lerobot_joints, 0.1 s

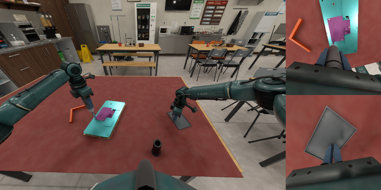R joints 96 28 -128 76 -74 57 156, 534 -209 15, 0 -1 -100, -91 42 -1, 6. L joints 64 49 -51 90 72 -108 0, 501 316 162, 0 -1 -100, -53 -85 1, 36. Torso joints 352. Base. Camera 115 1 533, 79 2 -61, 2 -100 0
{"right_j1.pos": 95.5, "right_j2.pos": 28.1, "right_j3.pos": -128.3, "right_j4.pos": 75.7, "right_j5.pos": -74.5, "right_j6.pos": 57.4, "right_j7.pos": 156.3, "right_grip.pos": 6, "left_j1.pos": 63.6, "left_j2.pos": 49.0, "left_j3.pos": -50.6, "left_j4.pos": 89.8, "left_j5.pos": 72.3, "left_j6.pos": -108.0, "left_j7.pos": 0.0, "left_grip.pos": 33, "t1.pos": 351.6, "forward.pos": 0.0, "left.pos": 0.0, "turn_left.pos": 0.0}

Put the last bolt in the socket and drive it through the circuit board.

{"right_j1.pos": 95.9, "right_j2.pos": 28.1, "right_j3.pos": -128.2, "right_j4.pos": 75.8, "right_j5.pos": -74.3, "right_j6.pos": 57.8, "right_j7.pos": 156.3, "right_grip.pos": 5, "left_j1.pos": 63.0, "left_j2.pos": 49.1, "left_j3.pos": -50.9, "left_j4.pos": 89.9, "left_j5.pos": 71.8, "left_j6.pos": -107.3, "left_j7.pos": -0.1, "left_grip.pos": 0, "t1.pos": 351.2, "forward.pos": 0.0, "left.pos": 0.1, "turn_left.pos": 0.0}
